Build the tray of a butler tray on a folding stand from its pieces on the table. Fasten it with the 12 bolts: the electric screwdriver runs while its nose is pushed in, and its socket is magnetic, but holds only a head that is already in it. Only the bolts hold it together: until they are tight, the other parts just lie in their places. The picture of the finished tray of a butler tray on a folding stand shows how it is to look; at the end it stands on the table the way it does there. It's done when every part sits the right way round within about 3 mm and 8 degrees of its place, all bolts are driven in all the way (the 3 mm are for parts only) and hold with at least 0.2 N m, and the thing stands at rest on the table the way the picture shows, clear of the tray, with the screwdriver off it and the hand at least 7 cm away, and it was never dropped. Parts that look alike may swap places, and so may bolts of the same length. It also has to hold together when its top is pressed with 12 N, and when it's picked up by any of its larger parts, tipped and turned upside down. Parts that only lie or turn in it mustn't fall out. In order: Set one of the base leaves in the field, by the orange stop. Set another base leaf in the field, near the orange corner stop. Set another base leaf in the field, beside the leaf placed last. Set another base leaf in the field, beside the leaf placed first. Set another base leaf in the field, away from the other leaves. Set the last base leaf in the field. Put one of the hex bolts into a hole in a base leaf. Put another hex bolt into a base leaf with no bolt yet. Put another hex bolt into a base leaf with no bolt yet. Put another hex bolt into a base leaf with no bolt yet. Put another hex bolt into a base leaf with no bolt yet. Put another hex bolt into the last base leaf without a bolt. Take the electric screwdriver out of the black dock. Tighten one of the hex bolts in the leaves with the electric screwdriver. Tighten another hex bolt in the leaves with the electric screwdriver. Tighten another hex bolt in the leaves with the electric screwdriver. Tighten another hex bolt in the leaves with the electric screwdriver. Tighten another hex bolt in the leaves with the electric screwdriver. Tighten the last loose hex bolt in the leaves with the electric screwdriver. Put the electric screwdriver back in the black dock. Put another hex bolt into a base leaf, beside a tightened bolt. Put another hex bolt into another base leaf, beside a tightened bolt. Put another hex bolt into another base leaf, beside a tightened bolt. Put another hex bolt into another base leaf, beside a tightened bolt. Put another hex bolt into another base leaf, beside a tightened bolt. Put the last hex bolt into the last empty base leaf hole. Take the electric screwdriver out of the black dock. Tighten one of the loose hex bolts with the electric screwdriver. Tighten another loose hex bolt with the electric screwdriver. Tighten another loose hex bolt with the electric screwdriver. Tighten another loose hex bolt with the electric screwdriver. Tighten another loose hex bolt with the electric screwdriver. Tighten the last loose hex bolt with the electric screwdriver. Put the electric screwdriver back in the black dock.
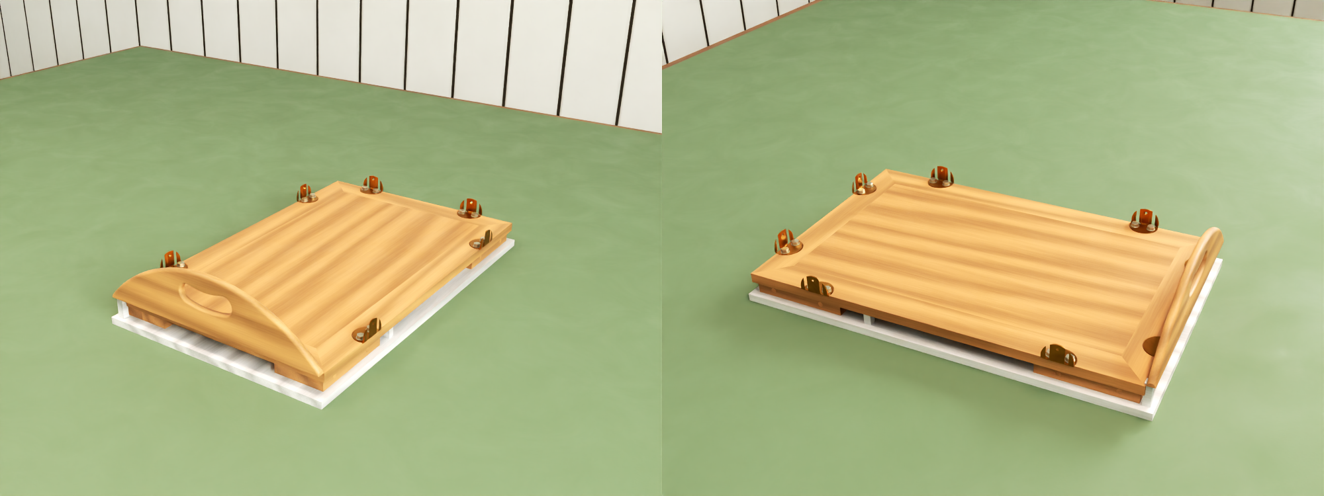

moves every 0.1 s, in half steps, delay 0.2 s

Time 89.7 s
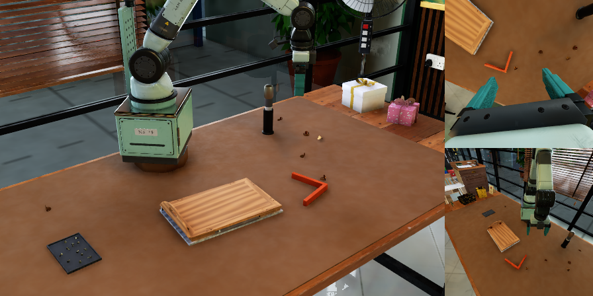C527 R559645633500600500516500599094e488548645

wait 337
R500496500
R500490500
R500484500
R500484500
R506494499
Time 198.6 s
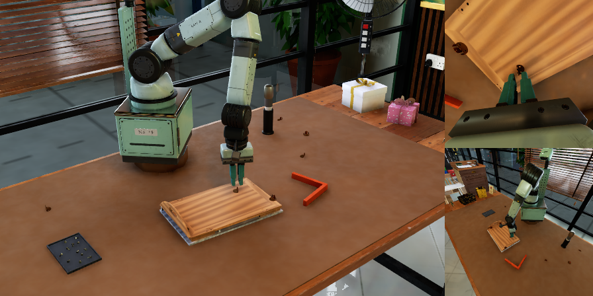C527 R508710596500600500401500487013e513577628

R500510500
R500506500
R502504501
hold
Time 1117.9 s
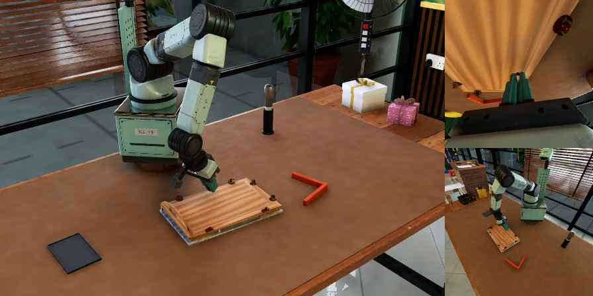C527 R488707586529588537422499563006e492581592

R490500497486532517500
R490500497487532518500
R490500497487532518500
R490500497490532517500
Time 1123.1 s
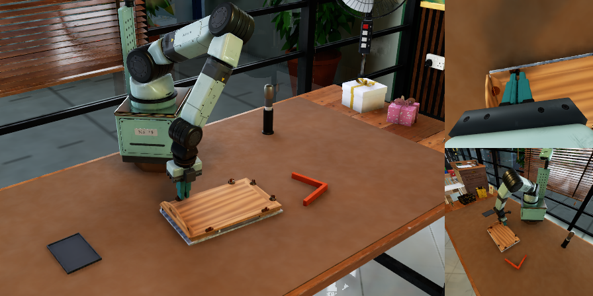C527 R466711581491598516587500549006e505585603

R496508502502498501500
R500508500
R500506500500498500500
R500504500500498500500
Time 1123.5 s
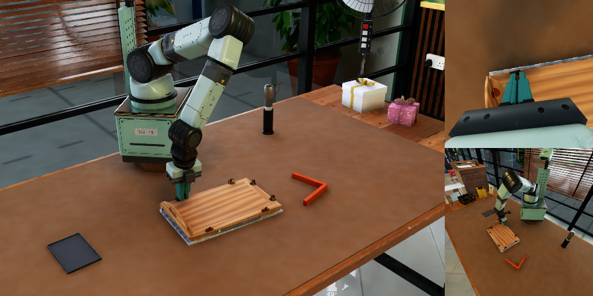C527 R465712582490598516587500550006e505587602

hold
R500502500
hold
hold
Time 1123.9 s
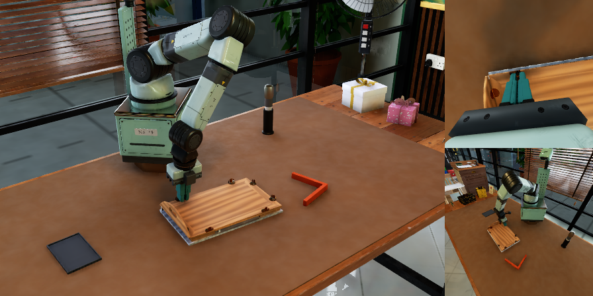C527 R465713582490598516586500551006e505587602

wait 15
R500502500
hold
R500504500
hold
R500504500
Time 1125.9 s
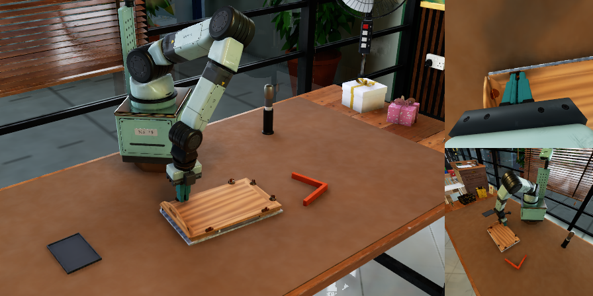C527 R465713582490598516586500551006e505587601

R500504500
R500504500
R500504500
hold
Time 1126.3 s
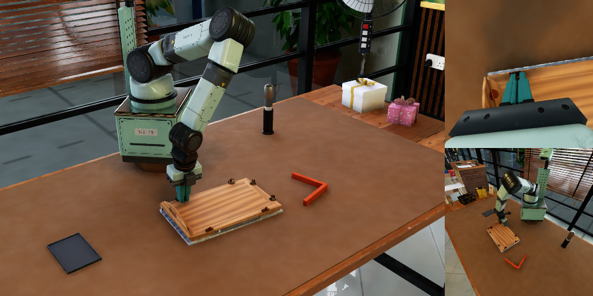C527 R465714582490598516586500551006e505588601

hold
R500502500
hold
hold
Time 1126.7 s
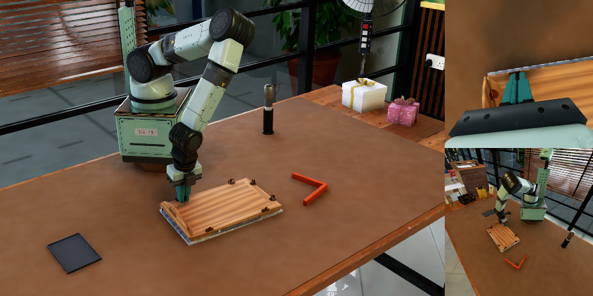C527 R465714582490598516586500551006e505588601

hold
hold
hold
hold
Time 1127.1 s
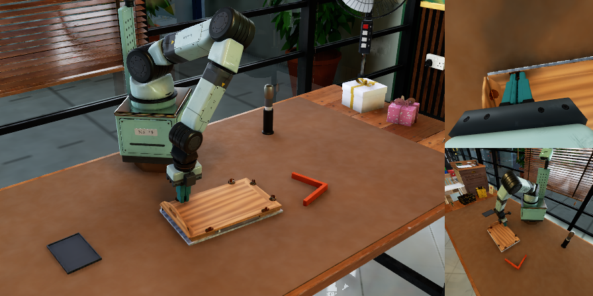C527 R465714582490598516586500551006e505588601

Re506508502
hold
R500504500500500500503
hold
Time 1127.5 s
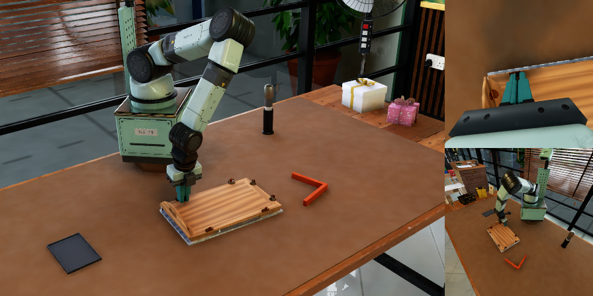C527 R465714582490598516586500550006e506588601

hold
hold
hold
hold
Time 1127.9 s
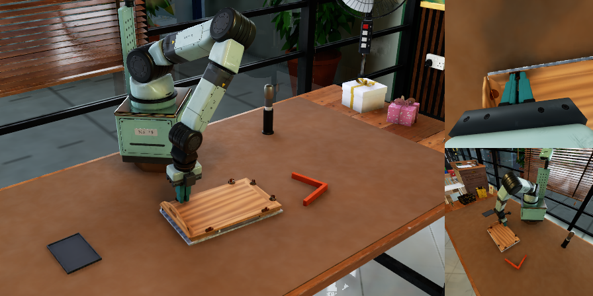C527 R465714582491598516586500550008e506588601

hold
hold
hold
hold
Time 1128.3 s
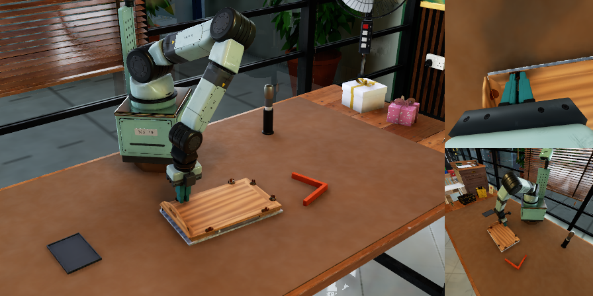C527 R465714582490598516586500550008e506588601

hold
hold
hold
hold
hold
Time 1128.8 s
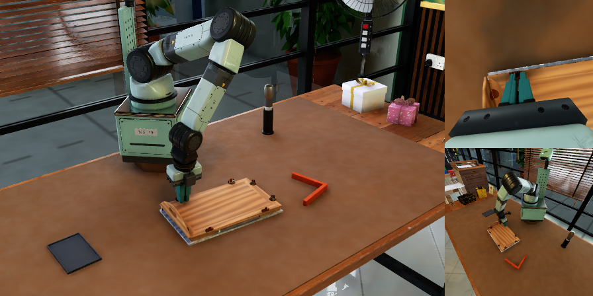C527 R465714582490598516586500550008e506588601

hold
hold
hold
hold
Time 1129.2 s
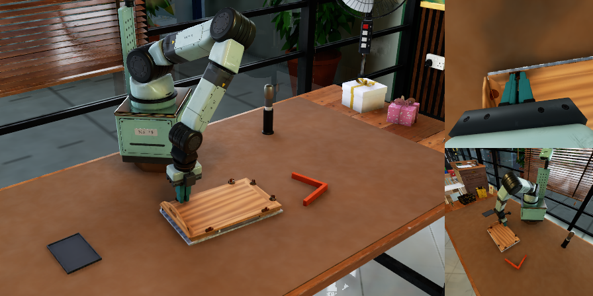C527 R465714582490598516586500550008e506588601

hold
hold
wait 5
R500500500497500498500
R500496500493500495500
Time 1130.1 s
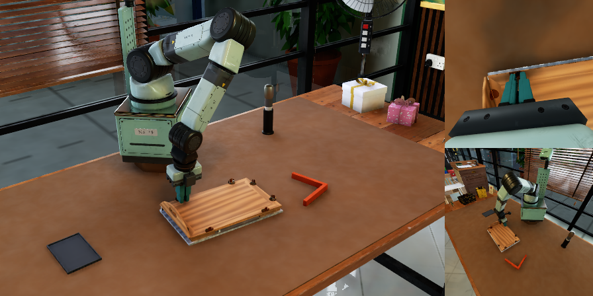C527 R465714582490598516586500550008e506588601

R501494498490500493500
R503492500490500493500
R501494498489500495500
R500496500489500495500
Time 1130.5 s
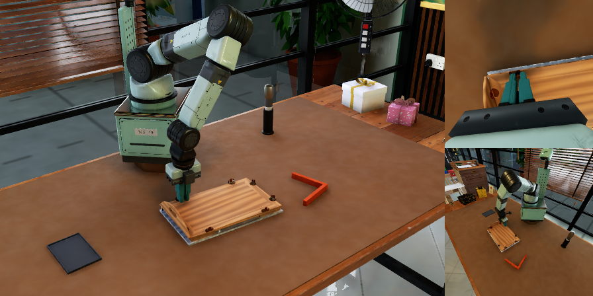C527 R465713581494599511586500550009e504586601

R498498499
R500498500497500498500
hold
hold
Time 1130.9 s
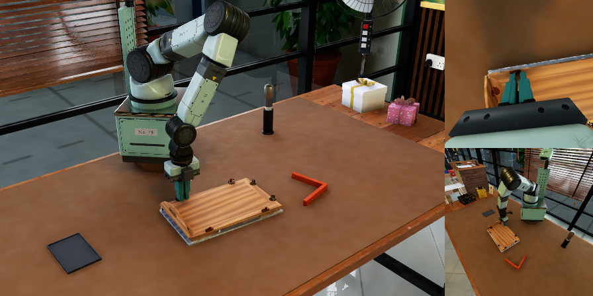C527 R465712581497600505586500550009e502583600

R500500500500500500497
hold
R500500500500500500497
R500502500500500500497
hold
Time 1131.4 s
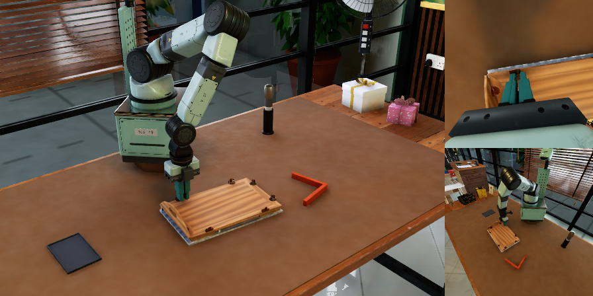C527 R465712581497600505586500551005e502583600

R500500500
hold
hold
hold
hold
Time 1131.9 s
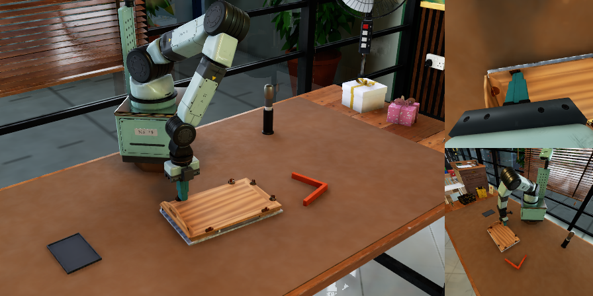C527 R465712581497600505586500551000e502583600

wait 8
R500502500
R500504500
R500504500
R500504500
hold
R500504500
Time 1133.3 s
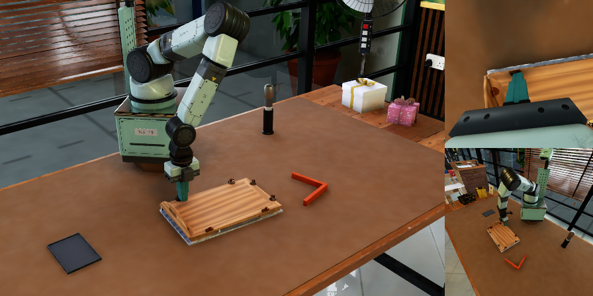C527 R465713581497600505586500550000e502584600

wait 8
Re452474468
hold
hold
R501502498
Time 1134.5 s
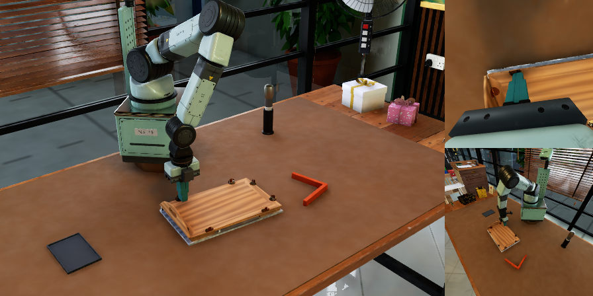C527 R465713581498600505586500550000e498581598

hold
hold
R501504498
hold
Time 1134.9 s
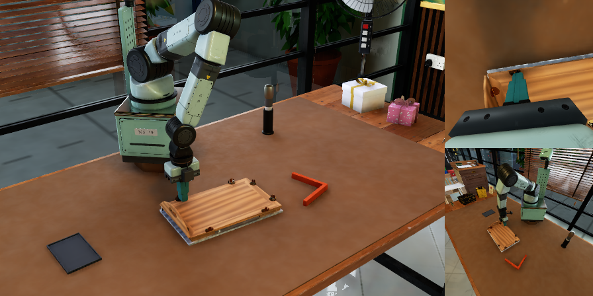C527 R466713581497600505586500551000e495580596

R502504497
R502502497
R502502497
R502502497
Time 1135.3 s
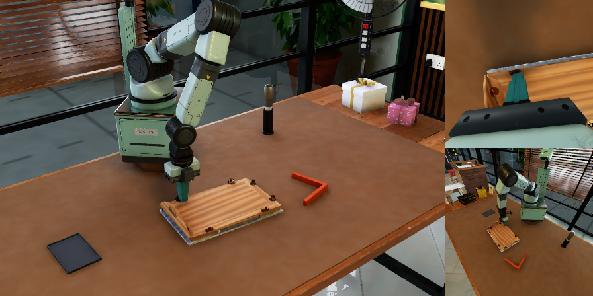C527 R466713581497600505586500550000e495580596

hold
R500502497
hold
hold
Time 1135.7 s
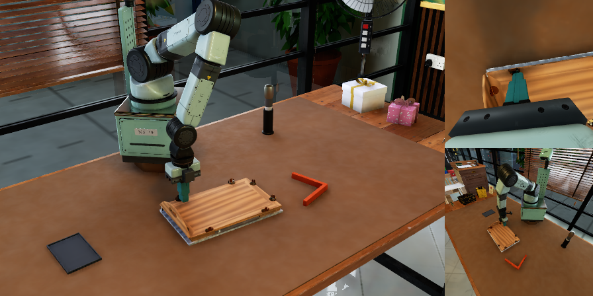C527 R466713580497600505586500551000e495580596

hold
R500502500
hold
Re460484477
hold
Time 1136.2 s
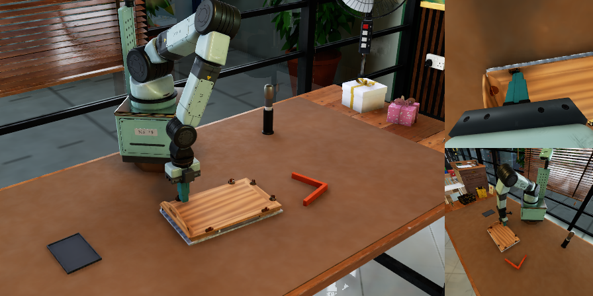C527 R466713580497600505586500551000e495580596

hold
R500500500
R500498500
R500496500
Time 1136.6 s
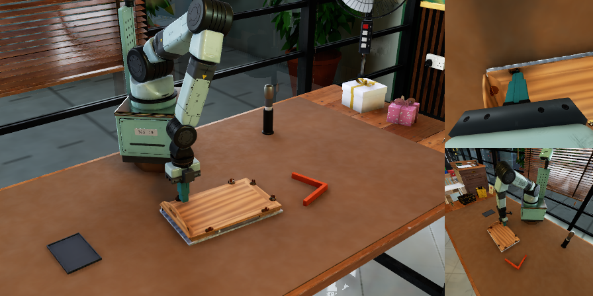C527 R466713580497600505586500551000e490578593

R500494500
R501496498
hold
R502500497
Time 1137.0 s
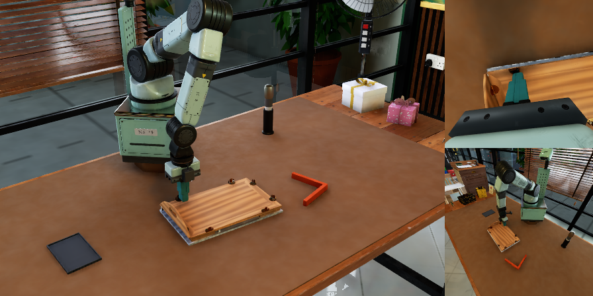C527 R466712580497600505586500551000e490577593

hold
R503500500
hold
hold
